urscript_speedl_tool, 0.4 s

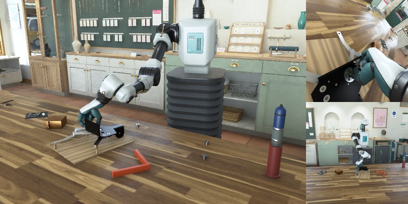R -271 420 1083, 0 100 0, -98 0 19, 5, tips 19 32 107, 18 59 108, 6 44 65, -10 42 57, -21 41 52. Base. Camera 474, 0 27 96, 100 0 0

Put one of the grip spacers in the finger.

speedl(in_tool([0.000, 0.000, 0.000, 0.00, 0.00, 0.00]), a=5)
rq_move(230)
set_thumb([-0.001, -0.011, 0.000])
set_index([-0.002, 0.013, 0.000])
set_middle([0.000, 0.000, 0.005])
set_ring([0.000, -0.001, 0.005])
set_little([0.000, 0.001, 0.003])
set_base([0.000, 0.000, 0.000])
